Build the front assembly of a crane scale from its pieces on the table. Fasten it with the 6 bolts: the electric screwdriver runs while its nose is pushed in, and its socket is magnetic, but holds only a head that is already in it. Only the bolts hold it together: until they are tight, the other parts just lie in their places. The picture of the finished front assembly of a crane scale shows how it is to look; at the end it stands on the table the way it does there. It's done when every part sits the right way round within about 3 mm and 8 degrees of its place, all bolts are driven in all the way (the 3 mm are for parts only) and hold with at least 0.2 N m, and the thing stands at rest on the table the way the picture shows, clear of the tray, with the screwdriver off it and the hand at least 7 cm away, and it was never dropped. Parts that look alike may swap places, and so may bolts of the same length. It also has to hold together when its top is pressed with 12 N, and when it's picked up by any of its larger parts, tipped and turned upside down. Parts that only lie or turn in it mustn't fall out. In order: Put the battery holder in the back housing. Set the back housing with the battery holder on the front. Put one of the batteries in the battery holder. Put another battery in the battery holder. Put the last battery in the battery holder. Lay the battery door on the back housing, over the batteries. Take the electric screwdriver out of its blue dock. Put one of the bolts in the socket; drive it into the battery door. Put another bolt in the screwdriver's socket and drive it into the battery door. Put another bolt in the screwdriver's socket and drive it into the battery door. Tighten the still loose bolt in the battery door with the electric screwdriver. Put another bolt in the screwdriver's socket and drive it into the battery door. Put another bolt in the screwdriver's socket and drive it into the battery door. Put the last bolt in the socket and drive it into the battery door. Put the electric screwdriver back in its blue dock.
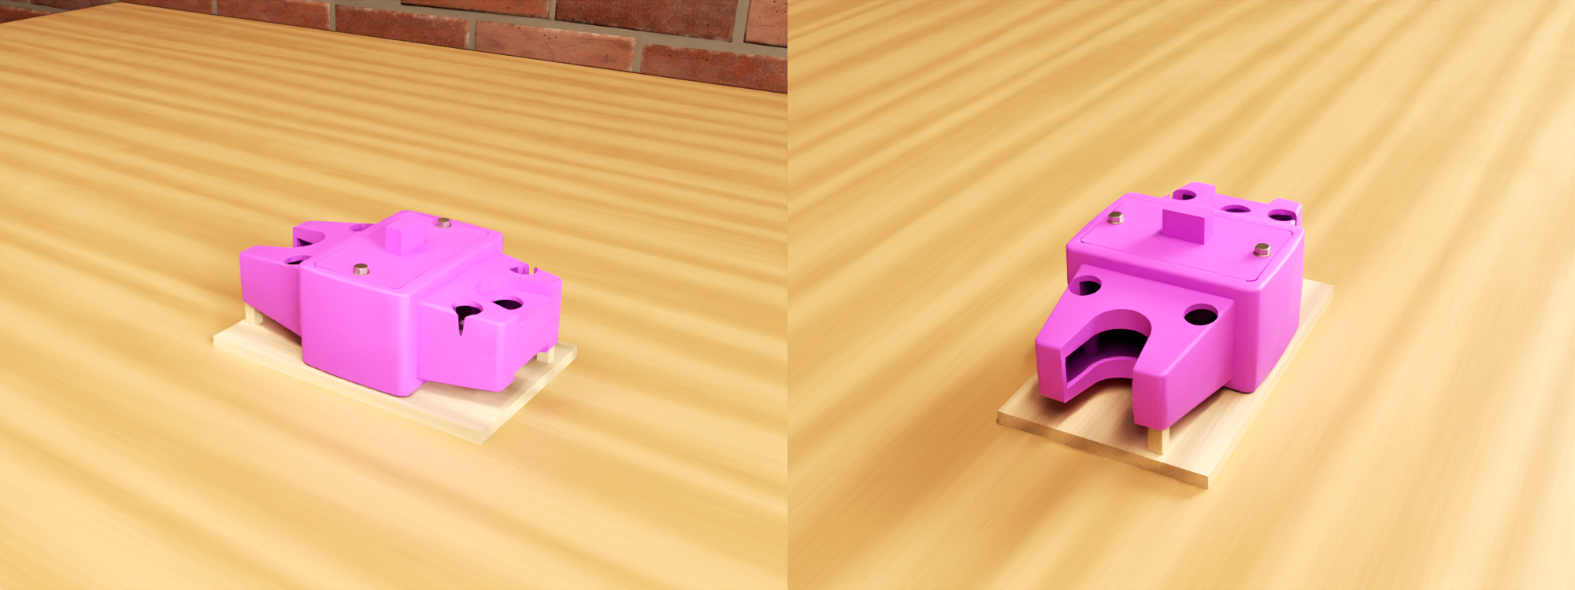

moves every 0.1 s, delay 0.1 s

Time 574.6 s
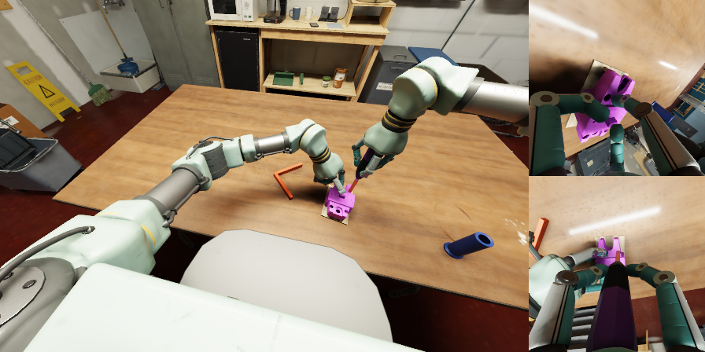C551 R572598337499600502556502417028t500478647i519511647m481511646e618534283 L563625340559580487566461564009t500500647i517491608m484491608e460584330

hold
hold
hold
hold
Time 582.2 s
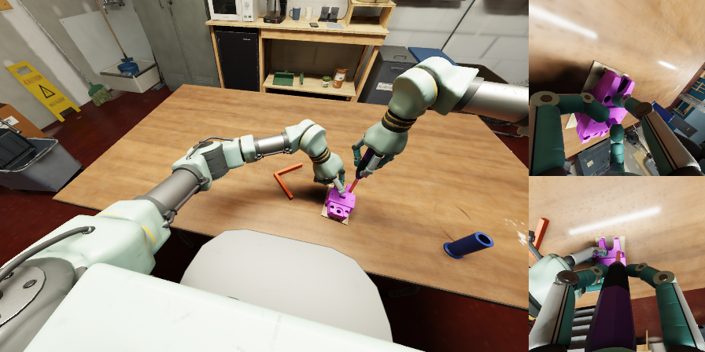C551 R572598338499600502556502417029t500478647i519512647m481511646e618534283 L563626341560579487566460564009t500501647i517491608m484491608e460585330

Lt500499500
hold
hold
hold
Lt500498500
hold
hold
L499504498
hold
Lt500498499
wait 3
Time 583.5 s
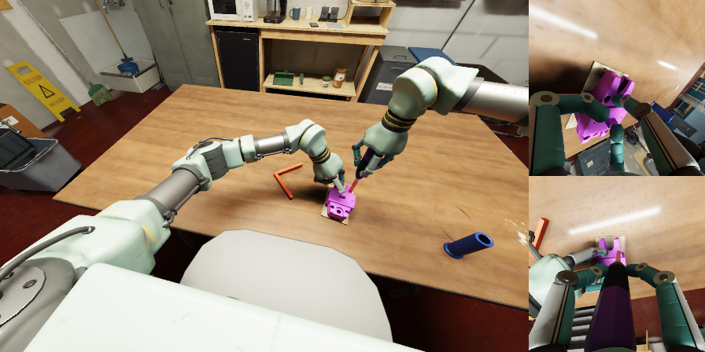C551 R572598338499600502556502417028t500478647i519511647m481511646e618534283 L563626341560579488566460564009t500500647i517491608m484491608e460585330

Lt500498498
hold
hold
hold
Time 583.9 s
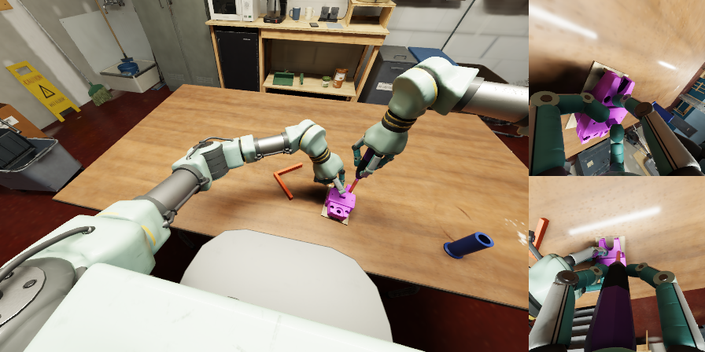C551 R572598338499600502556502417028t500478647i519511647m481511646e618534283 L563626341560579488566460564009t500501646i517491608m484491608e460585330

hold
hold
Lt500499500
hold
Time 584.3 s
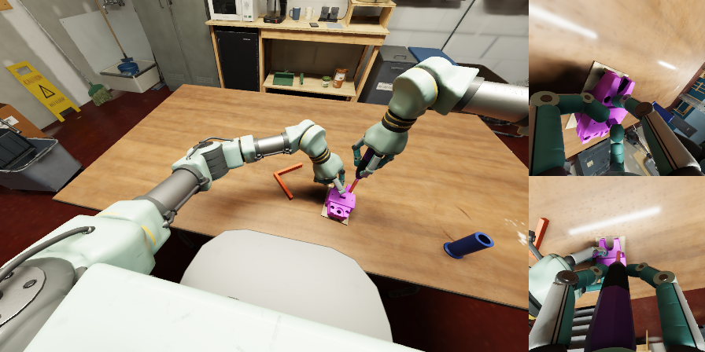C551 R572598338499600502556502417028t500478647i519511647m481511646e618534283 L563626341560579488566460564009t500500646i517491608m484491608e460585330

Lt500499501
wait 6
Lt500501500
hold
hold
Lt500500501
hold
Rm501499500
hold
Lt500501501
hold
Rt500504499i496498499m503498499
Rt500505498i494497498m505497498
hold
Rt500504498i495497497m505497498 Lt500501500
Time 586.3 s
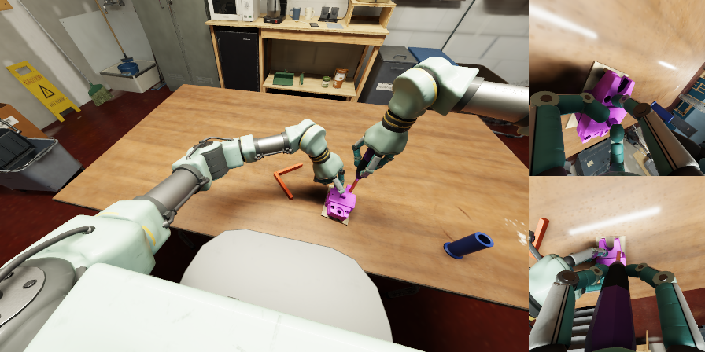C551 R576597338499600502555502417026t500479646i518511647m482511646e622533283 L567624341560579487566460563009t500500647i517491608m484491608e464583330

hold
Ri496497498
Rt500504499
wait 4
Rm504497499
Rt500503499i497498499m503498499
Rt500502499i498498499m502498499
Lt500500501
Ri499498500
Rt500502500i499499500m501499500
Rt500501500
hold
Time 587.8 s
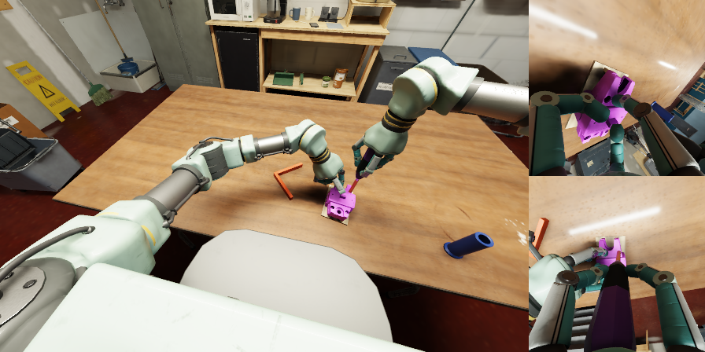C551 R576597338499600502555502417026t500479646i518511647m482511646e622533283 L567624341560579487566460563009t500500647i517491608m484491608e464583330

hold
hold
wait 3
Lt500500499
hold
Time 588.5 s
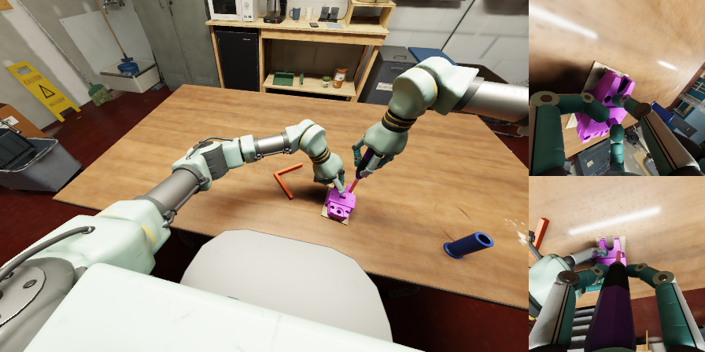C551 R576597338499600502555502417026t500479647i518511647m482511646e622533283 L567624341560579487566460563009t500500647i517491608m484491608e464583330

hold
Lt500499500
hold
hold
hold
hold
Lt500499500
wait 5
Lt500498500
hold
hold
hold
